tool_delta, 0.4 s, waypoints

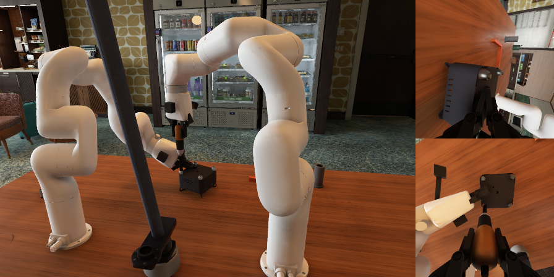R -116 320 1015, -1 100 0, 81 1 -59, 34. L -96 484 1062, 86 46 -22, 45 -89 -11, 4. Camera 582, -1 33 94, 100 2 0

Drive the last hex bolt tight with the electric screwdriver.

R499502508499500500466 L499496502501500500502
